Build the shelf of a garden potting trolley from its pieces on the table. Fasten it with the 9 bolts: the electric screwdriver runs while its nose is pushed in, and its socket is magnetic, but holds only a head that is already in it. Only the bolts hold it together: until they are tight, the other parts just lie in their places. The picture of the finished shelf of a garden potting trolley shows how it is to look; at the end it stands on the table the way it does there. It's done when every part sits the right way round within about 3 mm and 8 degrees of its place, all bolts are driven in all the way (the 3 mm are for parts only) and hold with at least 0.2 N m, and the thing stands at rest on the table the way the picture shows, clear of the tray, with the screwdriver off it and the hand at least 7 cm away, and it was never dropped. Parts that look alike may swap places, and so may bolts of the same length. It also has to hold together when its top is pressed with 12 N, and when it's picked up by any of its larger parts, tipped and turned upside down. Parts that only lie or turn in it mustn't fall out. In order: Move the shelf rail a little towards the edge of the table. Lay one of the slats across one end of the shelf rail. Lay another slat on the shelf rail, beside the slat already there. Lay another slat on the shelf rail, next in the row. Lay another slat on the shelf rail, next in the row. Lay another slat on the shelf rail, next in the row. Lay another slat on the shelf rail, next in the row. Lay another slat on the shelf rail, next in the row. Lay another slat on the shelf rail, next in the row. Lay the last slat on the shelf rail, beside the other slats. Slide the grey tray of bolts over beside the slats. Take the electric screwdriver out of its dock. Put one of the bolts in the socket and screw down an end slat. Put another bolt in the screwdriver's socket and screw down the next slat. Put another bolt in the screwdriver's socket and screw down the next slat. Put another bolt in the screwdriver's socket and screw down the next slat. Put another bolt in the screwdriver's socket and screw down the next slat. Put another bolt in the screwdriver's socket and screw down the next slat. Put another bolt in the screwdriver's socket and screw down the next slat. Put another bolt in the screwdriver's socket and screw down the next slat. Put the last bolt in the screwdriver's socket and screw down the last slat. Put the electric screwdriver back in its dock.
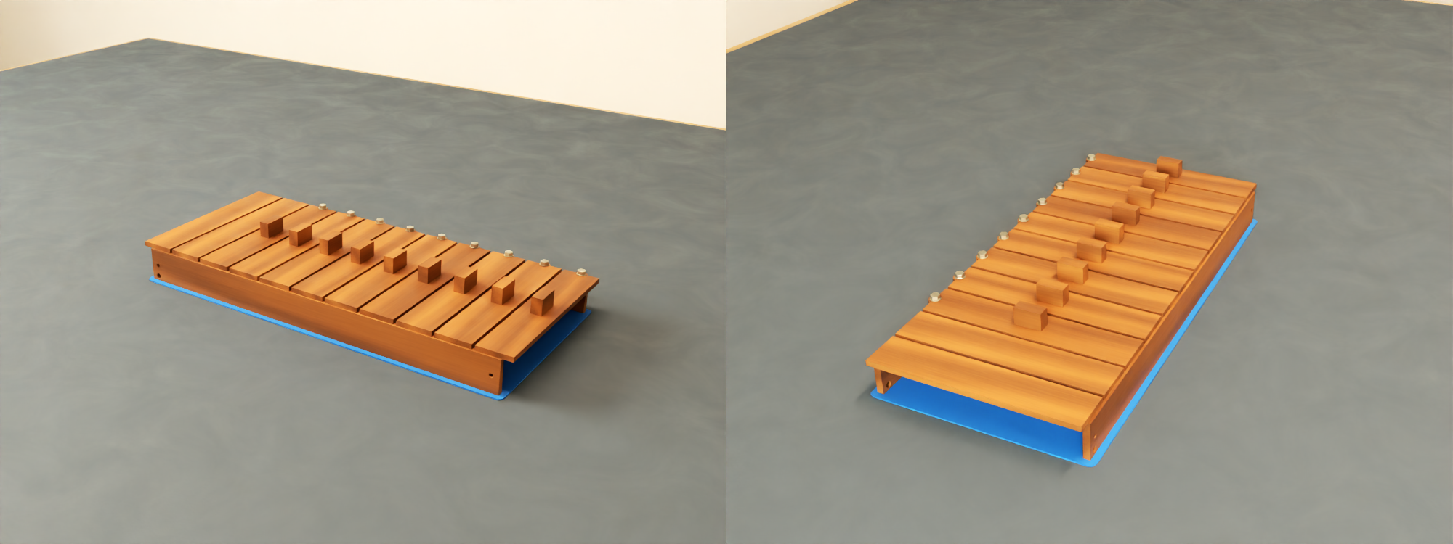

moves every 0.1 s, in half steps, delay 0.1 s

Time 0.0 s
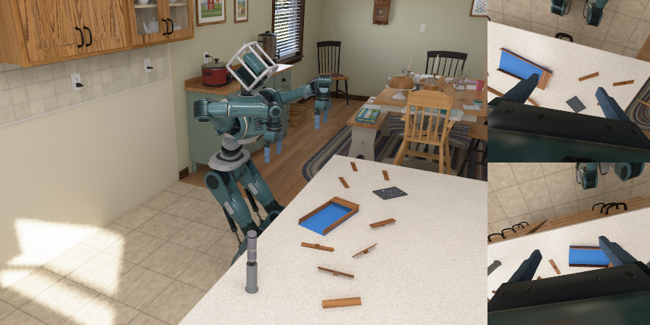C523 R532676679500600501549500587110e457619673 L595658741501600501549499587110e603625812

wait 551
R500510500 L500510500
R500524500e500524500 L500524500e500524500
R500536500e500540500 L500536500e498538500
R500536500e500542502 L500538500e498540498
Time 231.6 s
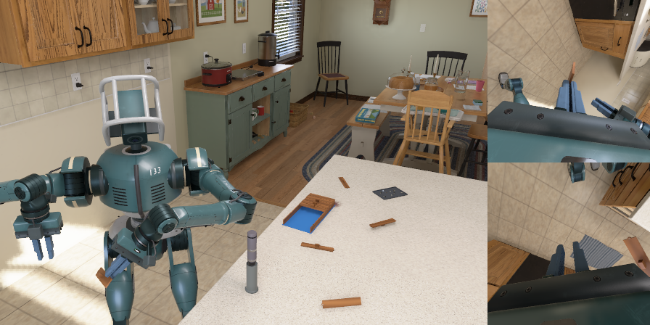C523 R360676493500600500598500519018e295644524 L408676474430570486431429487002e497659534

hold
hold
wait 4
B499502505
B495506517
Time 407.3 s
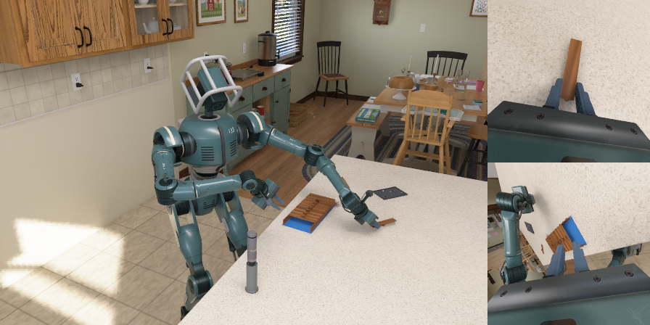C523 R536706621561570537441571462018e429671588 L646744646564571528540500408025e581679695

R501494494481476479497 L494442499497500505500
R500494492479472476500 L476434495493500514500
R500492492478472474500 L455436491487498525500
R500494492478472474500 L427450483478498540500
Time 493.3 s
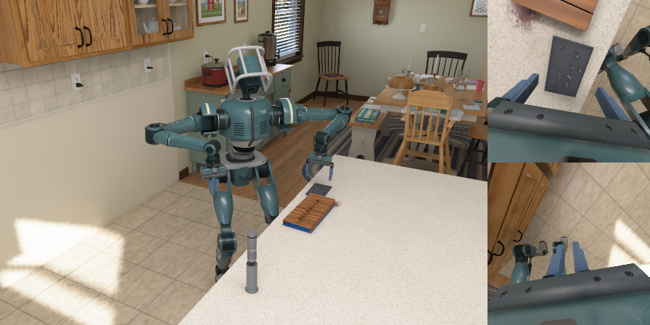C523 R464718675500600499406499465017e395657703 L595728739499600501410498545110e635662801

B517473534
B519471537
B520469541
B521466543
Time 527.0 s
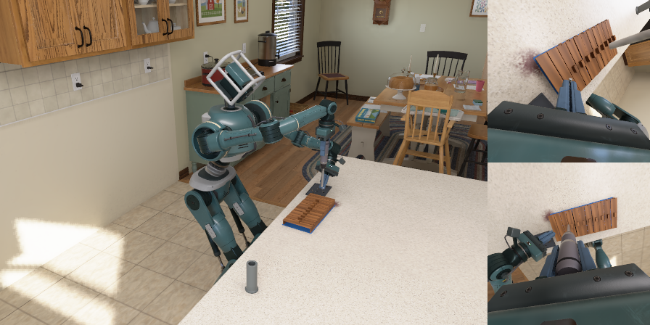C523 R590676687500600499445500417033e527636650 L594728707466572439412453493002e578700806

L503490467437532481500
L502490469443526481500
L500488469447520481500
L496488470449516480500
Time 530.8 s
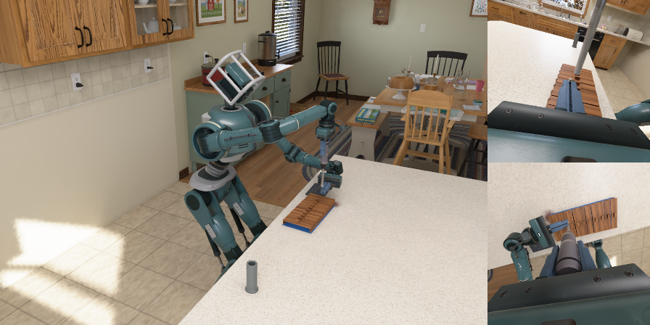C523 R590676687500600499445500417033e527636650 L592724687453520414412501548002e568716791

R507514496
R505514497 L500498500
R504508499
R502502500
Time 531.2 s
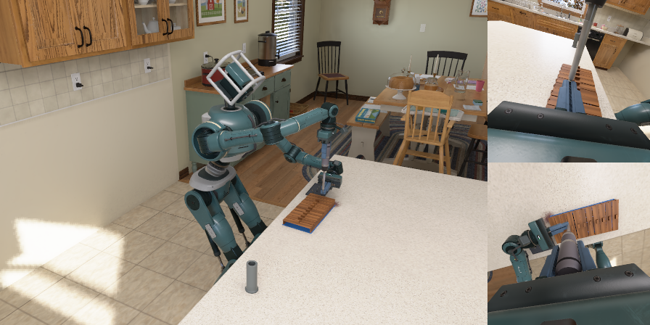C523 R592679687500600499445499417033e528637651 L592724687453520414412501548002e568716791

R500500502
hold
R498500500
hold
R497500497
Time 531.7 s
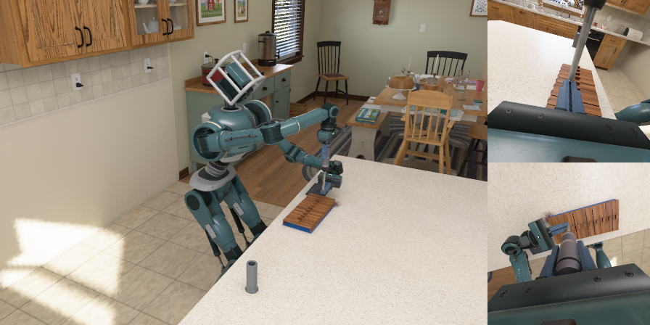C523 R592680687500600499445499417033e528637651 L592724687453520414412501548002e568716791

R500500498
R502500500 L500498500498500500500
hold
R500500502
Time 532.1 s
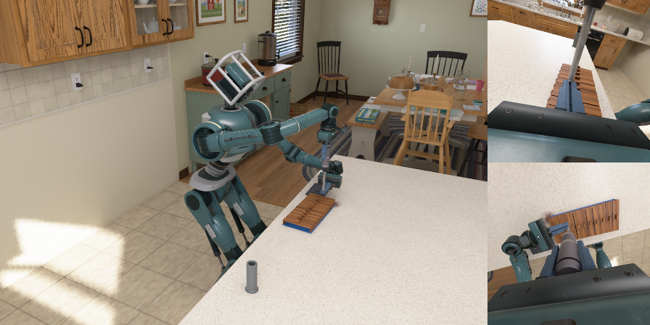C523 R592680686500600500445500417033e528638650 L592724687453520414412501548002e568716791

R498500500500520500500
R500500500500560500500
R500502500500592500500
R500502500500602500500
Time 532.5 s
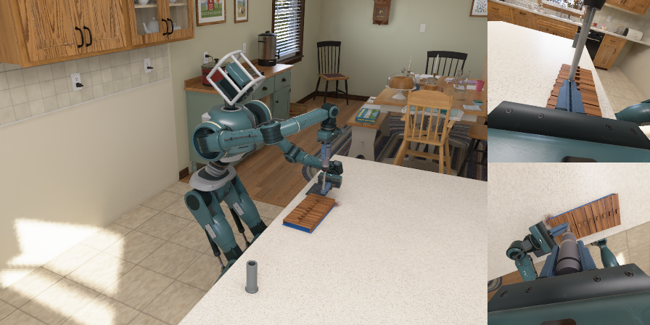C523 R592680687500600500430500428033e528637651 L592724687453520414412501548001e568716791

R500502500500604498500
R500500500500606498500
R500500500500590500500
R500502500500558500500
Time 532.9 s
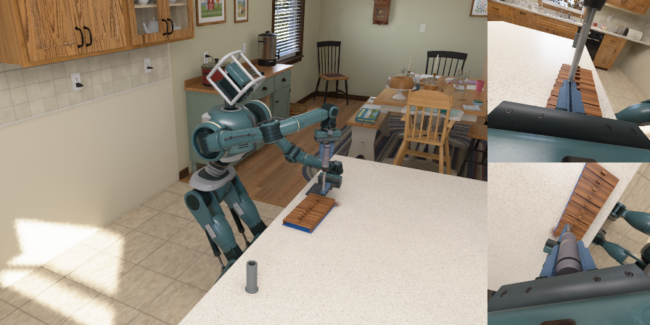C523 R592680687500600500400500495033e527636651 L592724687453520414412501548001e568716791

R500502500500528500500
hold
hold
hold
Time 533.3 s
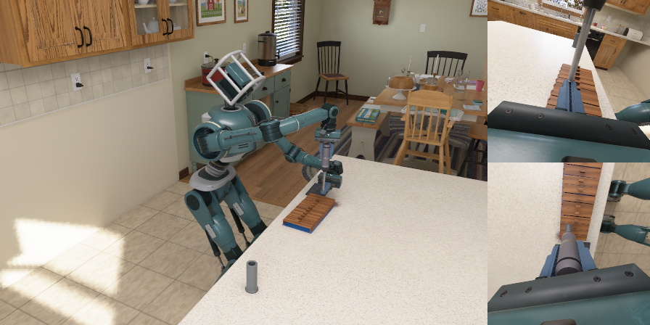C523 R592680687499600500403499523033e527635651 L592724687453520414412501548001e568716791

hold
hold
hold
hold
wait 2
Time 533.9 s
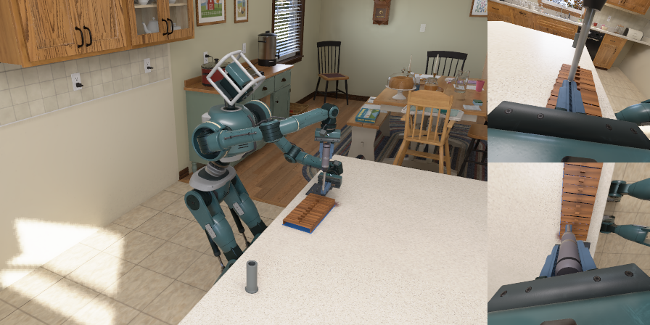C523 R592680687499600500403499523033e527635651 L592724687453520414412501548002e568716791

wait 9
R500500500500492498500
R500500500500454498500
R500500500500416500500
R500500500500398500500
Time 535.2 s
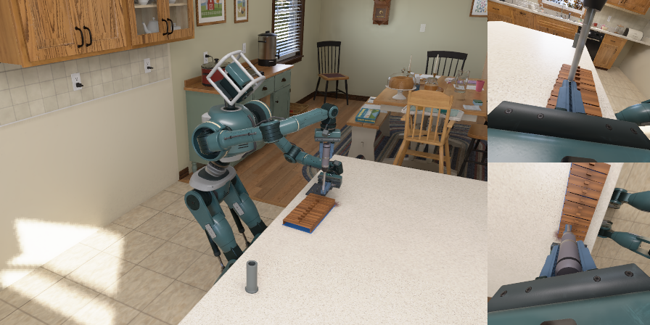C523 R592680687500600500400500501033e527635651 L592724687453520414412501548001e568716791

R500500502500394500500
R500502502500392500500
R500502502500402500500
R500502500502432500500
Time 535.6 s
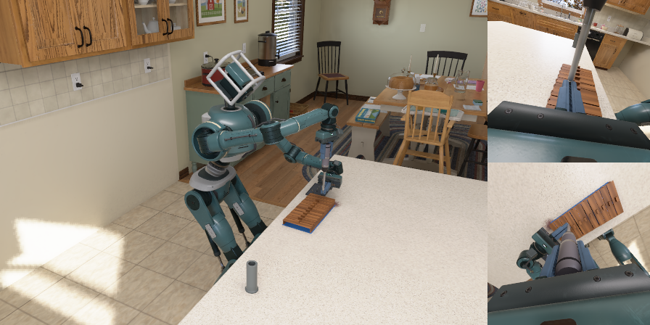C523 R592680687500600499427499432033e528637651 L592724687453520414412501548002e568716791

R500500500502466500500
R500500500502486500500
hold
hold
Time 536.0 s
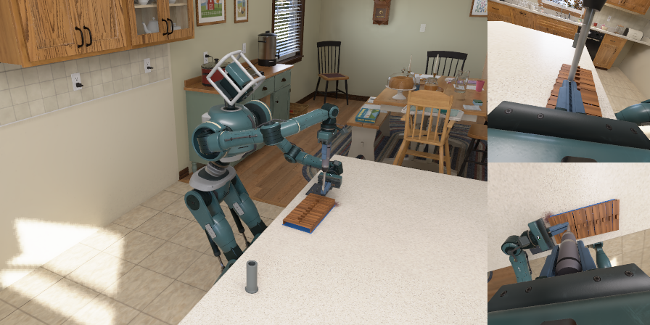C523 R592680687500600500445500416033e528638651 L592724687453520414412501548002e568716791

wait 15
R500498500
R500492500
R500486500
R500482502
R498484502
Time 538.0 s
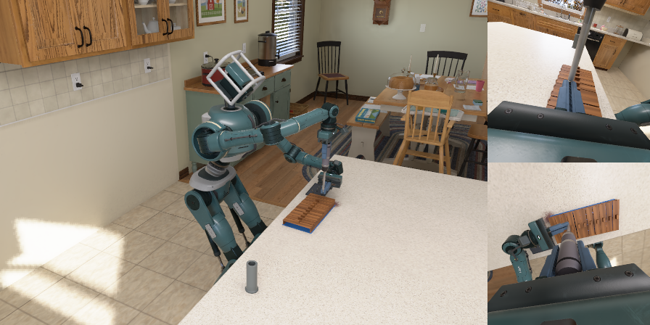C523 R592679687500600500445500416033e528637651 L592723687453519414412501548002e568716791

R491492506
R487498507
R491498504
L500502500
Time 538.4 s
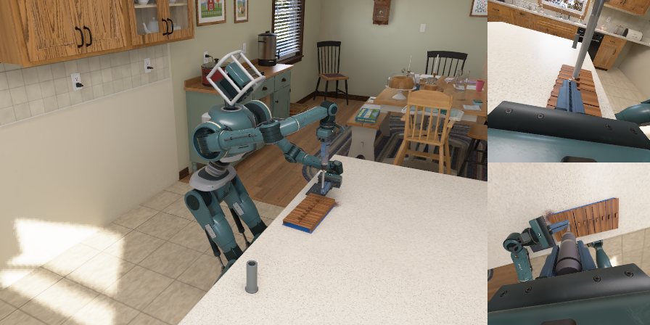C523 R591677688500600500445500416033e527636650 L592724687453519414412501548002e568716791

hold
hold
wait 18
R505502497
R509506492
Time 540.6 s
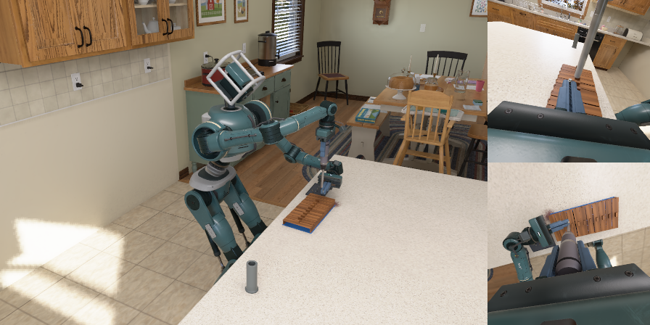C523 R590677688500600500445500416033e527636650 L592724687453519414412501548002e568716791

R509508492
R505508495
R503506497
R502504500
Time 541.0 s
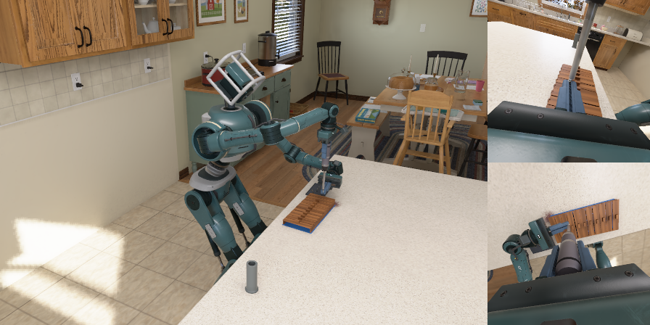C523 R592679686500600500445500416033e528638650 L592724687453519414412501548002e568716791

hold
R500498502
R498498502 L500498500
R498498500
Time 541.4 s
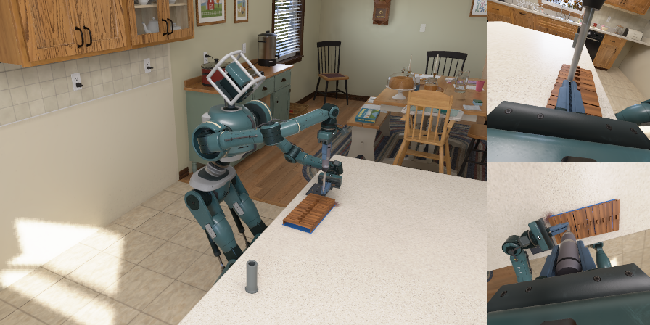C523 R592680686500600500445500416033e528638651 L592724687453519414412501548002e568716791

R498500498
R499500496
R502500498
hold
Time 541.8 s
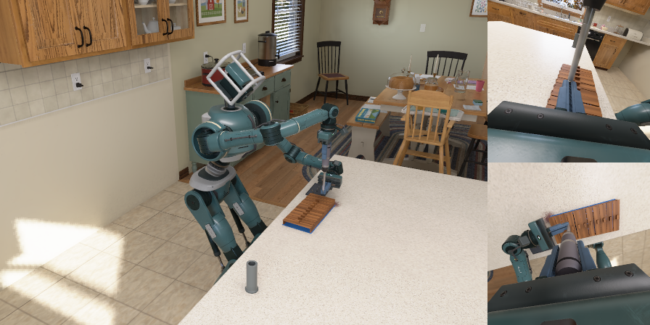C523 R592680686500600500445500416033e528638650 L592724687453519414412501548002e568716791

R500500502
R498498502498514498500
R498498502498552498500
R500500500500586500500
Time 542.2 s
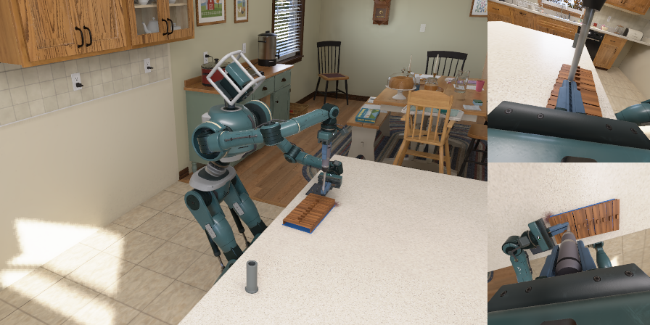C523 R592680686500600500442500418033e528638650 L592724687453519414412501548002e568716791

R500500500500602500500
R500500500500606500500
R500500500500608500500
R500500500500596500500
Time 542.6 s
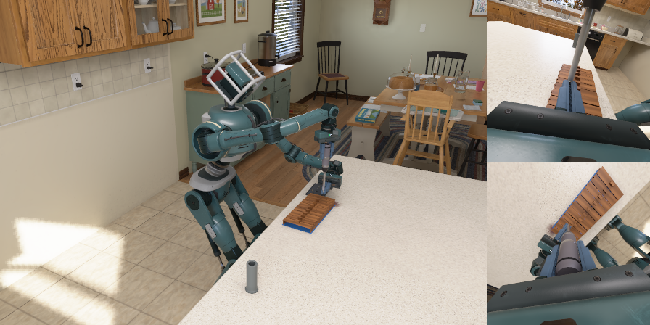C523 R592680687500600500404500472033e527636651 L592724687453519414412501548002e568716791

R500500500500566500500
R500500500500534498500
hold
hold
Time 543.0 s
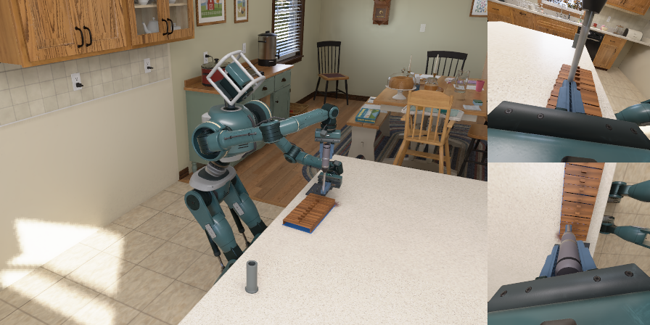C523 R592680687500600500402500522033e527636650 L592724687453519414412501548001e568716791

R500500500500500500500
hold
hold
hold
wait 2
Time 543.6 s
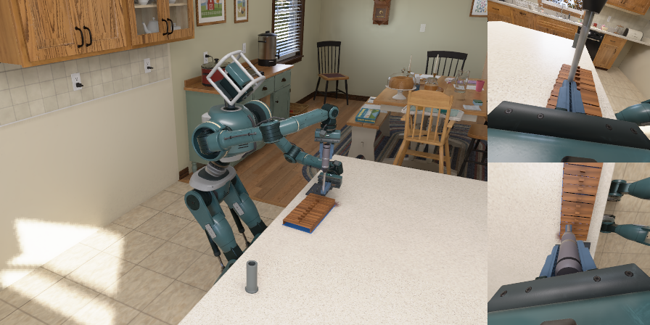C523 R592680687500600500403500523033e527636650 L592724687453519414412501548001e568716791

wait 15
L498500500500500500514
L498500500500500500511
hold
R500498500500500500500
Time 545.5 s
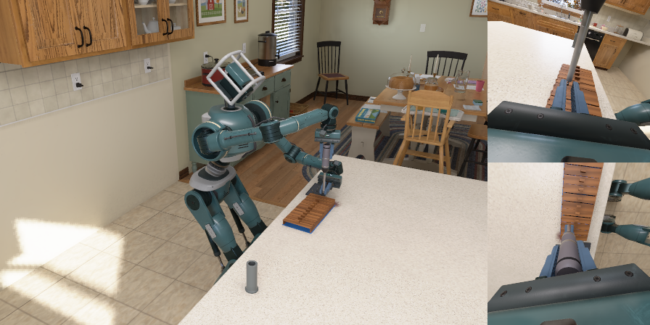C523 R592680687500600500403500523033e527636650 L592724687453520414412501548012e568716791

L502500502
R497496497 L503498505
R496496491500498500500 L506496511502500502500
R493496485500494500500 L508496519506498501500
R495500487500484500500 L508498521515494501500
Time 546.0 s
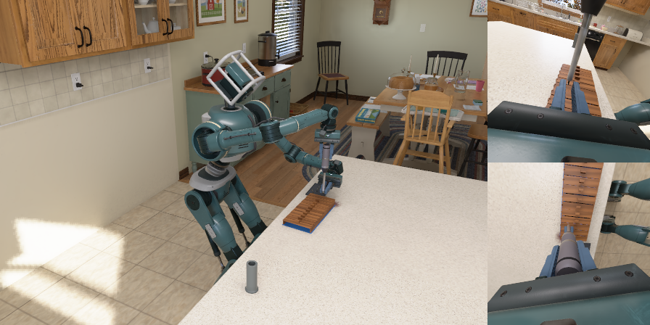C523 R592680686500600500403500523033e527635650 L592723688453520414412500548012e568716791

R502506491500470500500 L502502518528486504500e505488532
R508512500500460500500 L496506511536480507504
R511514504500458500500 L493508506538476506500
R513514503500458500500 L491510504540472506500
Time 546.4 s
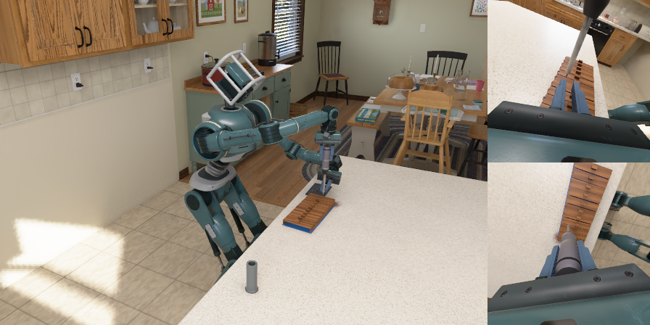C523 R592682684500600500400500503033e526637649 L593724692460534415408490539016e569713798

R513512503500458500500 L491512504542468505500
R513512503500456498500 L491512504542462505500
R511514506500456498500 L491510504540458504500
R511514504500458500500 L491508506537456502500
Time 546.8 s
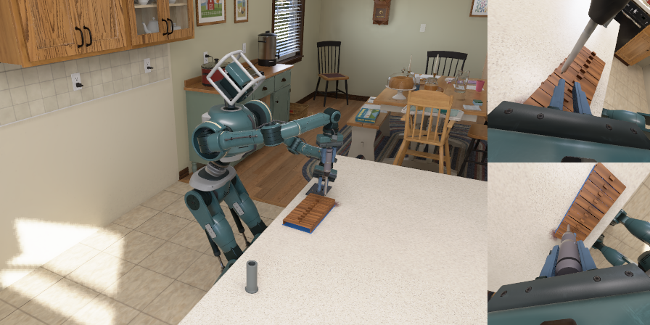C523 R595685685500600500404500473033e528639651 L591726692477557421403478513016e573707803

R511512506500458500500 L491506506535454501500
R513512505500456500500 L491506506531450500500
R513512505500456498500 L493506506526448498500
R513514503500458500500 L495506507523448495500
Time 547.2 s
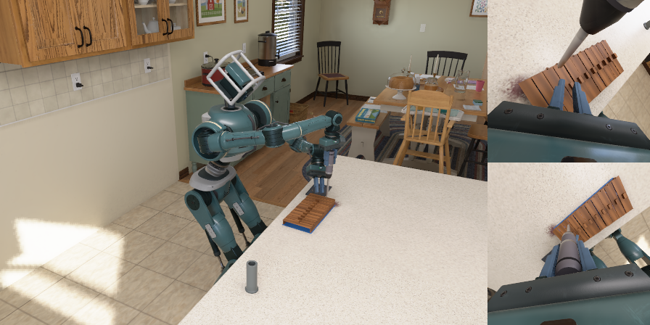C523 R597688686500600500417500444033e530641653 L588727693500575434406479475016e576705801

R511514504500458500500 L493506506519450494500
R509516504500462500500 L493504506514452491504
R507520505500468498500 L495502505512454489500
R505520503500480500500 L497504505510456488500
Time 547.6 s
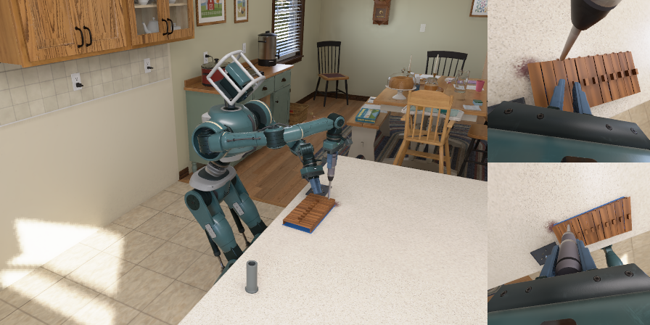C523 R600692686500600500437500422033e532644656 L587729694525583450420488441016e576708792

R502514502500490500500 L499508504506456489500e495510456
R500506502 L500514502504464489504e505496466
L505522497502476491500e514486479
L507526494501486494497e514484489
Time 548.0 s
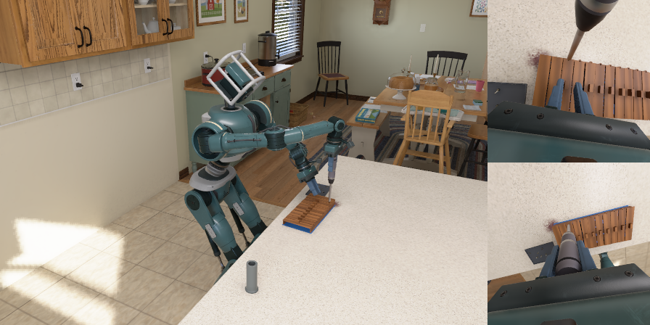C523 R600695687500600500445500416033e532646656 L587730695545582465441497419020e575710784

L507522496
L505512497e508490500
L502506500
hold
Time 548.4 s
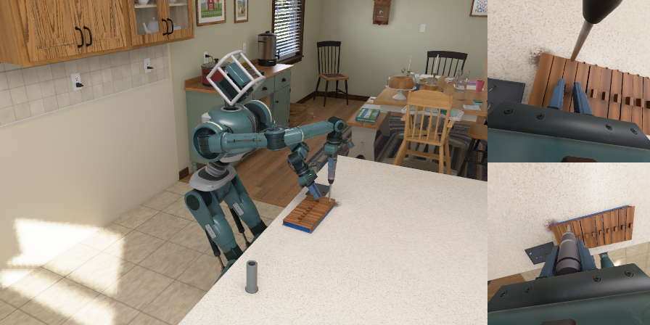C523 R600695687500600500445500416033e532646656 L588735694549581468446499416017e577707783

hold
hold
hold
hold
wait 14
